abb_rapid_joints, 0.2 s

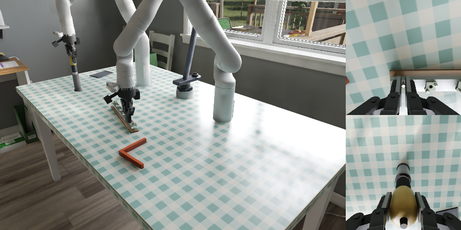R joints -31 21 -5 103 2 56 22, 425 -520 956, 0 0 -100, -5 -100 0, 36. L joints 19 37 -11 106 11 37 -23, 463 130 826, 2 0 -100, -24 -97 0, 5. Camera 981 1032 1339, -59 -68 -44, -76 65 -1
T_ROB_R: MoveAbsJ [-31.4,21.0,-5.2,102.7,2.4,56.3,22.4], vmax, fine, tool0;
T_ROB_R: g_MoveTo 36.3;
T_ROB_L: MoveAbsJ [19.0,37.3,-10.8,105.6,11.4,36.8,-23.2], vmax, fine, tool0;
T_ROB_L: g_MoveTo 5.1;

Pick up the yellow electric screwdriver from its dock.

T_ROB_R: MoveAbsJ [-31.4,21.1,-5.2,102.8,2.4,56.1,22.4], vmax, fine, tool0;
T_ROB_R: g_MoveTo 26.5;
T_ROB_L: MoveAbsJ [19.1,37.6,-10.7,105.7,11.5,36.4,-23.3], vmax, fine, tool0;
T_ROB_L: g_MoveTo 0.3;
